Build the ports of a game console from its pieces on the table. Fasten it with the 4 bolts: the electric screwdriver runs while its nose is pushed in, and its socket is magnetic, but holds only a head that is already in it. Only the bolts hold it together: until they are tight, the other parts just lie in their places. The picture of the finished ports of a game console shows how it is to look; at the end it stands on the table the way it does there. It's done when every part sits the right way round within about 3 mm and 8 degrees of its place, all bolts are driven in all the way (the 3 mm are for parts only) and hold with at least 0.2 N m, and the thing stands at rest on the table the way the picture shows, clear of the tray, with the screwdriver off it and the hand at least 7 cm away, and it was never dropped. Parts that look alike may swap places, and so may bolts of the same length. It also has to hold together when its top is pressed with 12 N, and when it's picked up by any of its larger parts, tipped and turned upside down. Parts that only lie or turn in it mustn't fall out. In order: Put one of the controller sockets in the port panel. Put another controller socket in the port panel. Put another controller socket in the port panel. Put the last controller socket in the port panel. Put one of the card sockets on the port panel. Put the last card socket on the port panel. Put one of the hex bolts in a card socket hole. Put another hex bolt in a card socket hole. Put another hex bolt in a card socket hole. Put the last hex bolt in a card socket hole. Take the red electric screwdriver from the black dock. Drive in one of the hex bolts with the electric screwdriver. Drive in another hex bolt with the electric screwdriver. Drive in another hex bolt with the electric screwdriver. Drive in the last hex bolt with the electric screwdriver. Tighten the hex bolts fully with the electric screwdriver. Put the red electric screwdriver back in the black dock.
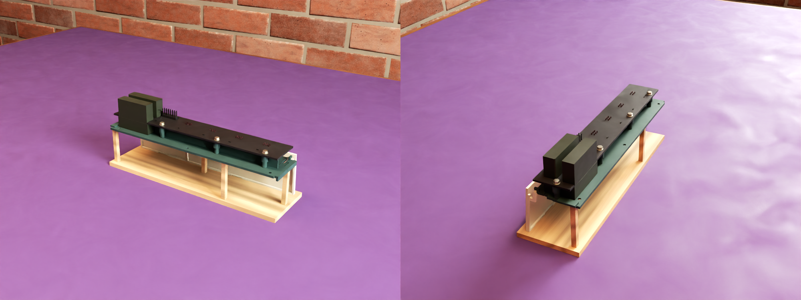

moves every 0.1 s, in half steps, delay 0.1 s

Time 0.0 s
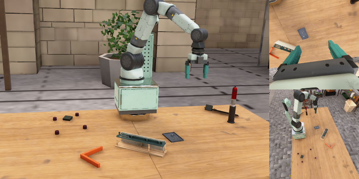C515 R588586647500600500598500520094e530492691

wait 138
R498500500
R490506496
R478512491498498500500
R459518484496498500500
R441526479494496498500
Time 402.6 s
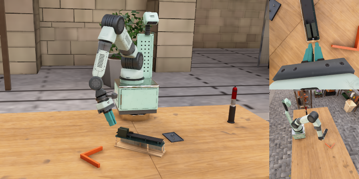C515 R478644610540590481458500409010e473517649

hold
hold
hold
hold
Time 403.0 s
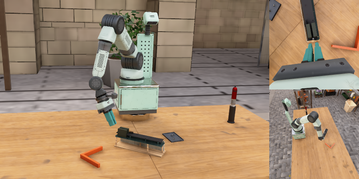C515 R478644610540590481458500409010e473517649

hold
hold
hold
hold
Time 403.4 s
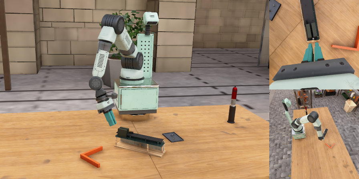C515 R478644610540590481458500409010e473517649

hold
hold
hold
hold
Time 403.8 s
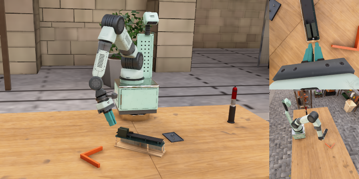C515 R478644610540590481458500409010e473517649

hold
hold
hold
hold
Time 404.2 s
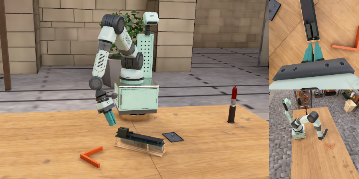C515 R478644610540590481458500409010e473517649

hold
hold
hold
hold
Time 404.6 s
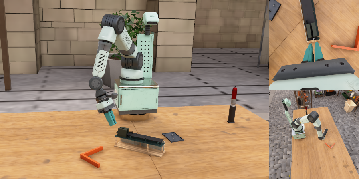C515 R478644610540590481458500409010e473517649

hold
hold
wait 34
R500500500500498502500
R504498500500494502500
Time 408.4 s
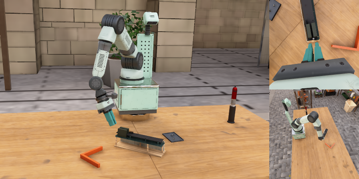C515 R478644610540590481458500409010e474517649

R510494502502488504500
R518490503504482508500
R526488503503474512500
R530486505503468514500
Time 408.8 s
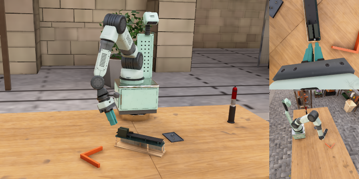C515 R480643610539591486465500406010e477516649

R532486505503466514500
R534486506503464516500
R532488505501464516500
R532490505501464516500
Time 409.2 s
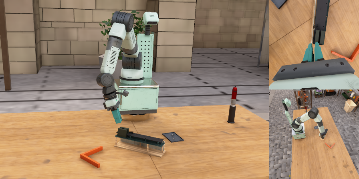C515 R486640611531595496489499401010e488513648

R530492507499464516500
R532492505499464516500
R532492505497464518500
R532494503495464516500
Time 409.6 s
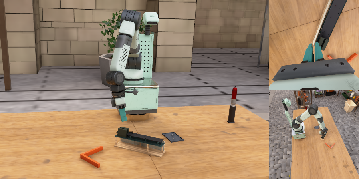C515 R493638613520598502515499401010e498510650

R532496503495464516500
R530498503495464516500
R532498505493464516500
R534500506491464514500
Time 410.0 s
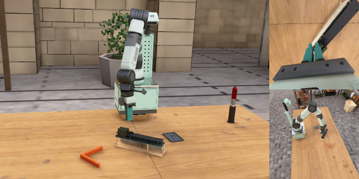C515 R499637613508600503540499408010e508509652

R534502504491464514500
R536504504491464514500
R536502504489464514500
R536502504489464512500
